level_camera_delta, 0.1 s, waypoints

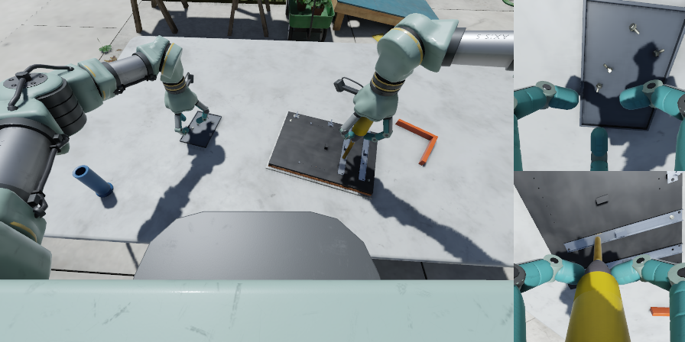R 270 461 395, 2 100 0, 91 -1 41, 28, tips 0 -24 131, 18 10 132, -19 10 132. L -224 563 523, 0 100 0, 95 0 32, 44, tips 0 30 133, 26 -15 133, -26 -15 133. Base. Head 0 59. Camera 1357, 0 85 52, 100 0 0

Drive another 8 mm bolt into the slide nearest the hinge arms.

R500506499499501500485t501522484i475483476m522487483 L501500501500500500501t500500500i500500500m500500500 B500500501 E504500
